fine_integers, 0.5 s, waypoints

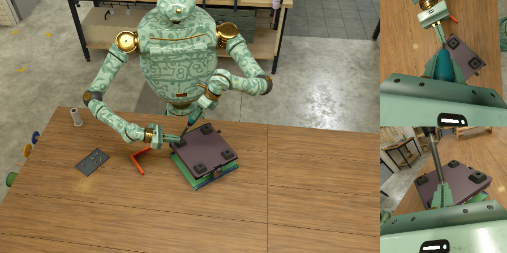R 473 -41 172, 1 96 -29, 100 -1 1, 3. L 472 49 316, 2 -48 -88, -81 51 -30, 31. Base. Camera 1527 -39 1385, -68 4 -73, 9 100 -3
47329,-4148,17154,-14301,-14303,-10705,269,47195,4919,31581,12997,-25386,6655,3149,0,0,0

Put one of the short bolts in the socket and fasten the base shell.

47281,-4146,17182,-14241,-14250,-10759,1381,47232,4904,31537,13066,-25450,6653,2140,0,-1,0
